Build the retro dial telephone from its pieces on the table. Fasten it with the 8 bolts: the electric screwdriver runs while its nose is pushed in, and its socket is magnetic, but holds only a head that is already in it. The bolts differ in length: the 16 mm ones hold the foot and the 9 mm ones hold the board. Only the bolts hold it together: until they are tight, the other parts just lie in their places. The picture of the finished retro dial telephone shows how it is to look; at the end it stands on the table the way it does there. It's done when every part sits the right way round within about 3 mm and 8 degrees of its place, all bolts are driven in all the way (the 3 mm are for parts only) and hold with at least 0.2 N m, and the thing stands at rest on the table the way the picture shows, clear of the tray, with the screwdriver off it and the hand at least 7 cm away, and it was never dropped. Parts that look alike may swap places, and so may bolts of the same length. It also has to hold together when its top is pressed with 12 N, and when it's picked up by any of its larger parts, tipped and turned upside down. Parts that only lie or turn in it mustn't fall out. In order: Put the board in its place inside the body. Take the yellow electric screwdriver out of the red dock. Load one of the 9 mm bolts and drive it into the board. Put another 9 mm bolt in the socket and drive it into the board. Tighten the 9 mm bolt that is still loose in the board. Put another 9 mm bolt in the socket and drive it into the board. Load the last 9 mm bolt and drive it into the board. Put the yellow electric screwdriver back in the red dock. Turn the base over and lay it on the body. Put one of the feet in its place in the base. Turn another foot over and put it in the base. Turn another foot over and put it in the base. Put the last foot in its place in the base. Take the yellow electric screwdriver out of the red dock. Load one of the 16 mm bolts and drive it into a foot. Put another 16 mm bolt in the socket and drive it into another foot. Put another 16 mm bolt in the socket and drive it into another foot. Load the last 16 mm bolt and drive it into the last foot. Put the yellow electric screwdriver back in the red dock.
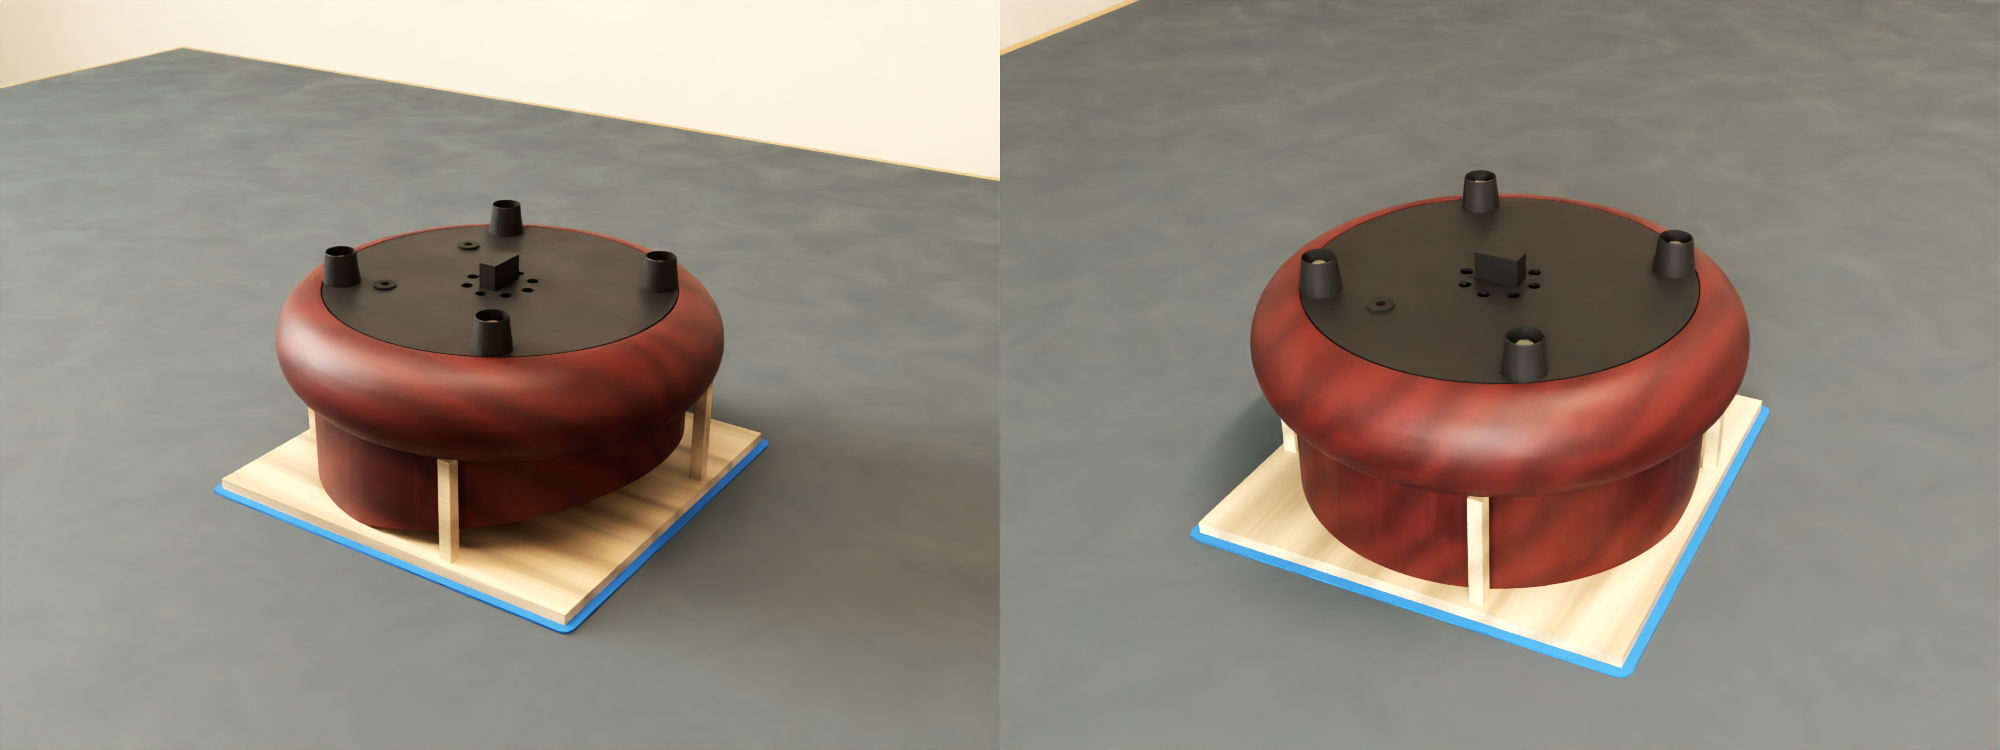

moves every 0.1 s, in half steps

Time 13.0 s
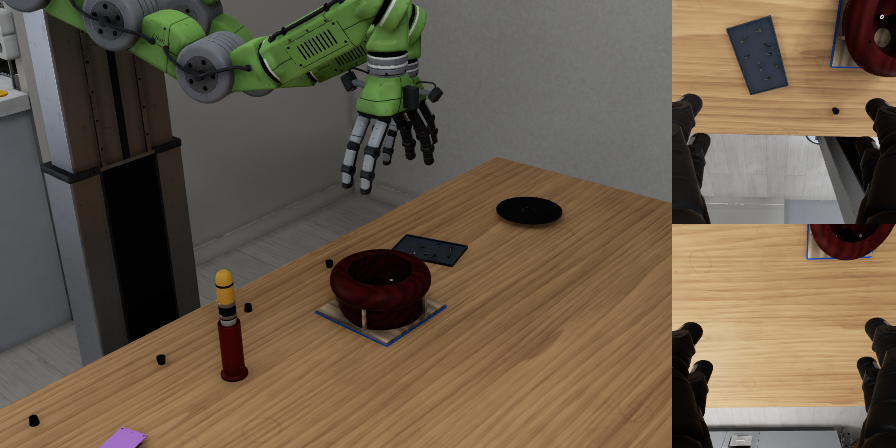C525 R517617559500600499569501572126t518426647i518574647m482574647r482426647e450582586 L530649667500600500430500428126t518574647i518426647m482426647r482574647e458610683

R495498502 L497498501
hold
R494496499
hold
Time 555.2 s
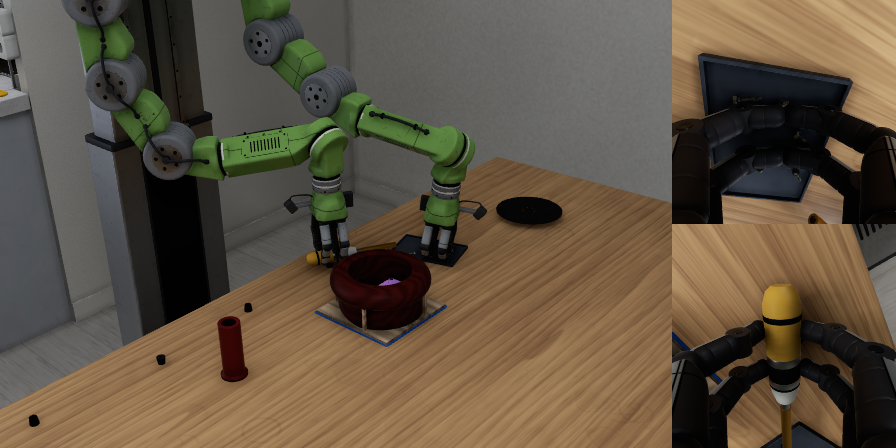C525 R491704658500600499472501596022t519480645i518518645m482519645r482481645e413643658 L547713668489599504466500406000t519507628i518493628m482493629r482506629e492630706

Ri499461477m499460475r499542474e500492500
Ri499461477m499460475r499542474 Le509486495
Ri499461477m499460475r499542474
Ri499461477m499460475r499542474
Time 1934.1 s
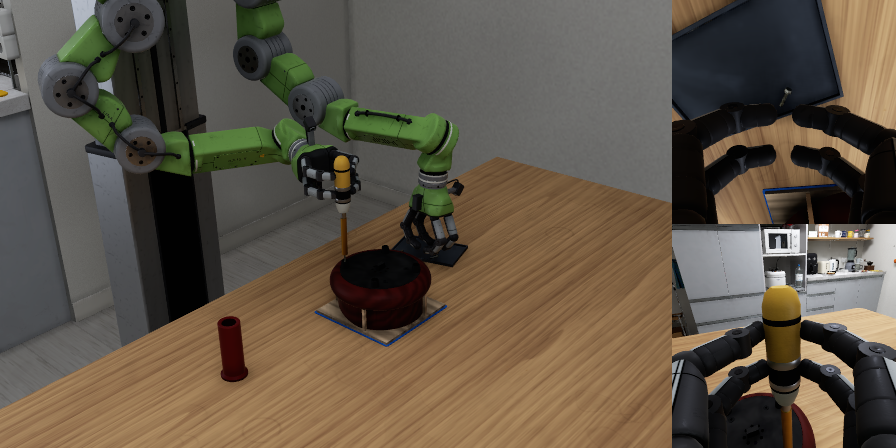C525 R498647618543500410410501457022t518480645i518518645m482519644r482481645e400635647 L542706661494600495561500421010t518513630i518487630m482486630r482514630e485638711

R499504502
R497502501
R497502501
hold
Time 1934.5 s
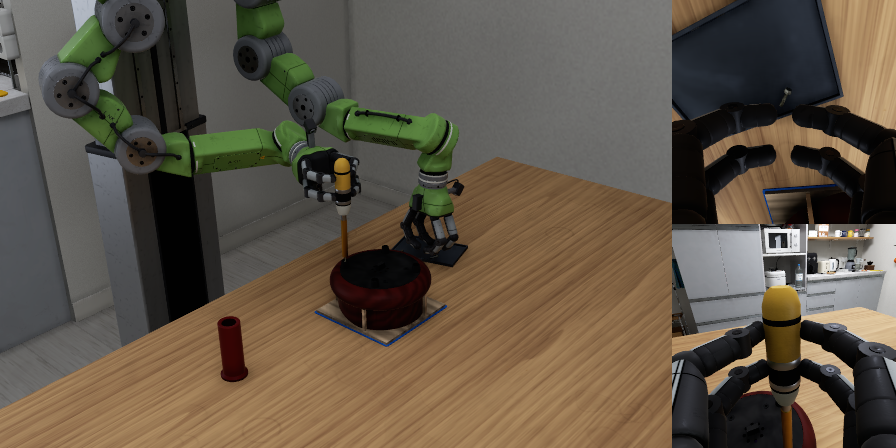C525 R498649618543500410410501457022t518480645i518518645m482519644r482481645e400635647 L542706661494600495561500421010t518513630i518487630m482486630r482514630e485638711

R497500501
hold
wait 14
R499500502
hold
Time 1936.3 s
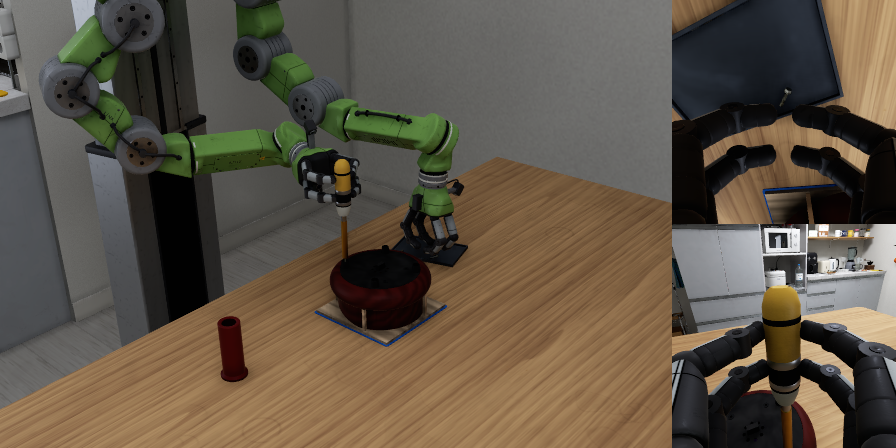C525 R498649618543500410410501457022t518480645i518518645m482519644r482481645e400635647 L542706661494600495561500421010t518513630i518487630m482486630r482514630e485638711

R497500503
hold
R495500502
hold
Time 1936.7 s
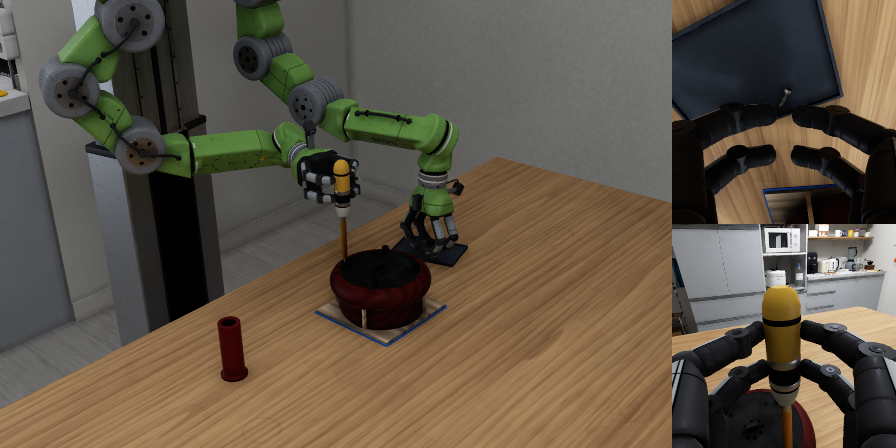C525 R497649619543500410410501457022t518480645i518518645m482519644r482481645e400635647 L542706661494600495561500421010t518513630i518487630m482486630r482514630e485638711

R497500501
hold
R497502501
hold
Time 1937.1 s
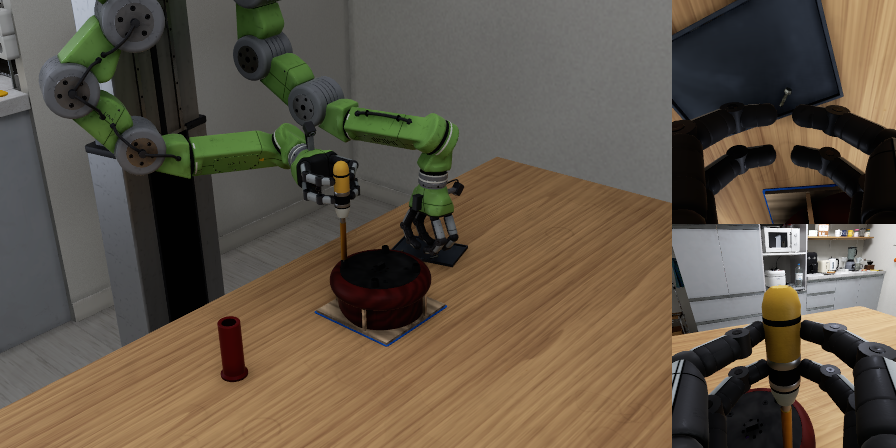C525 R497650619543500410410501457022t518480645i518518645m482519644r482481645e400635647 L542706661494600495561500421010t518513630i518487630m482486630r482514630e485638711

R499502502
hold
R498502499r500540477
R498504499 L500500500
R498504499
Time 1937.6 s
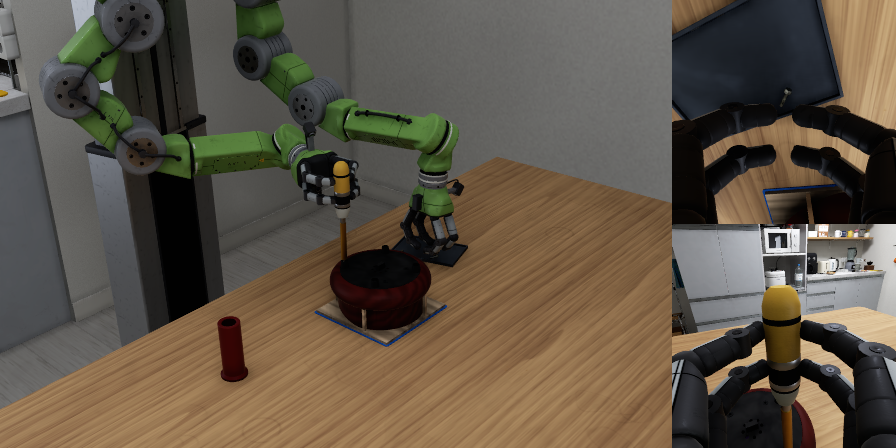C525 R497650619543500410410501457022t518480645i518518645m482519644r482481645e400635647 L542706661494600495561500421010t518513630i518487630m482486630r482514630e485637711

hold
hold
hold
hold
hold
hold
hold
hold
Ri500462478
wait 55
Rm500462479
hold
hold
hold
hold
hold
hold
hold
hold
hold
hold
hold
hold
hold
hold
R497502501
R497496501
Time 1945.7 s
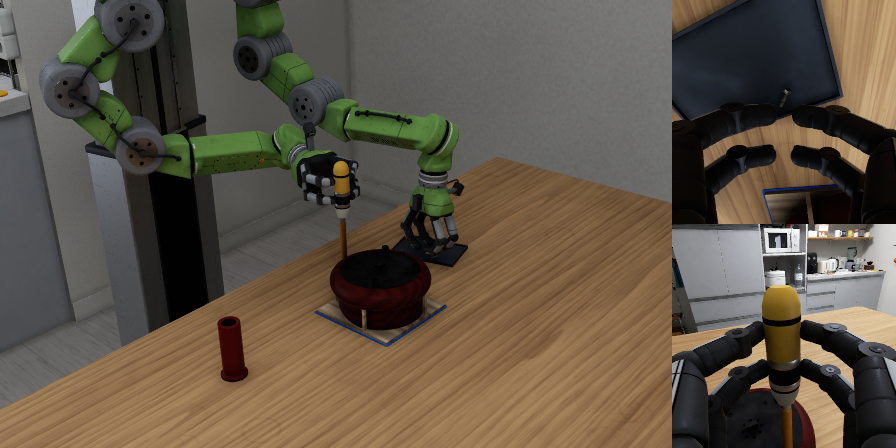C525 R497650619543500410410501457022t518480645i518518645m482519644r482481645e400635647 L542706661494600495561500421010t518513630i518487630m482486630r482514630e485637711

R500492500
R503494499
R503496499
hold
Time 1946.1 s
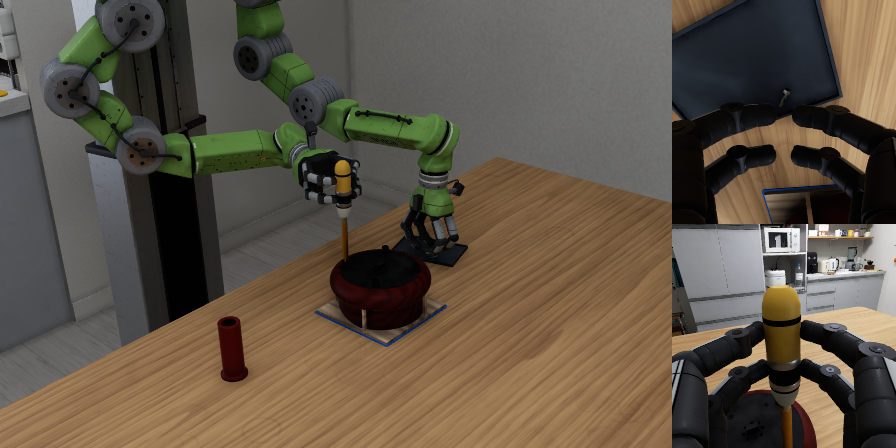C525 R498649618543500410410501457022t518480645i518518645m482519644r482481645e400635647 L542706661494600495561500421010t518513630i518487630m482486630r482514630e485638711

hold
R497496503
R495498502
R495500502
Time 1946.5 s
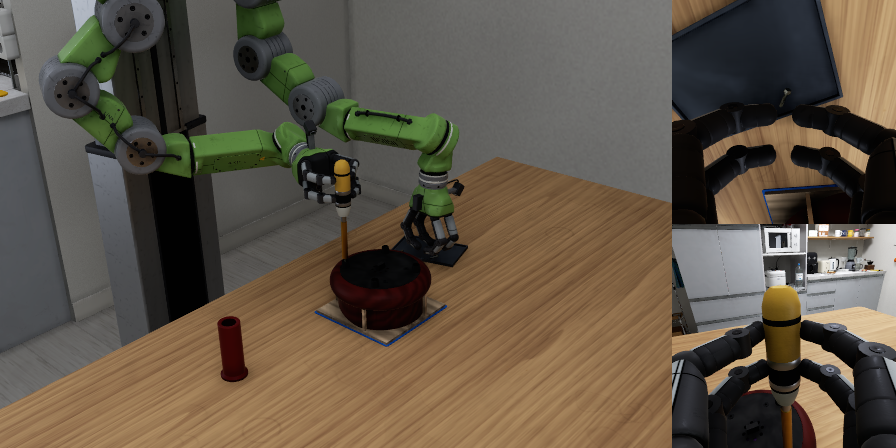C525 R498649618543500410410501457022t518480645i518518645m482519644r482481645e400635647 L542706661494600495561500421010t518513630i518487630m482486630r482514630e485638711

R497502503
R497502501
R497502501
hold
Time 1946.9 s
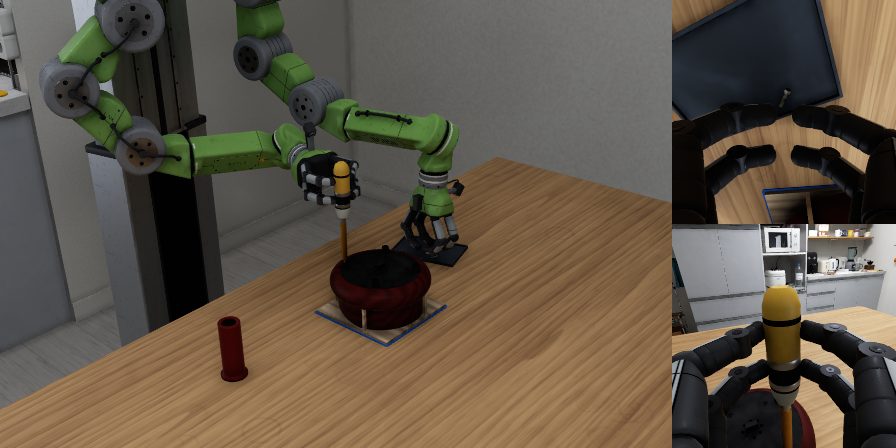C525 R498650618543500410410501457022t518480645i518518645m482519644r482481645e400635647 L542706661494600495561500421010t518513630i518487630m482486630r482514630e485638711

R499500502
R497502501
R497502501
hold
hold
